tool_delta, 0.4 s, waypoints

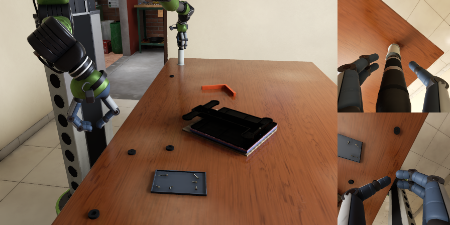R -195 338 630, -4 100 -3, -95 -5 -32, 9, tips 0 -14 130, 12 13 131, -12 13 131. L 75 384 1844, -2 100 -4, -32 3 95, 66, tips 0 42 146, 12 -41 146, -12 -41 146. Base. Camera 511, -1 42 91, 100 2 0

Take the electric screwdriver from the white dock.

R500500500500500500501t500501500i500499500m500499500 L500500506500500500500t500500500i500500500m500500500 B500500500
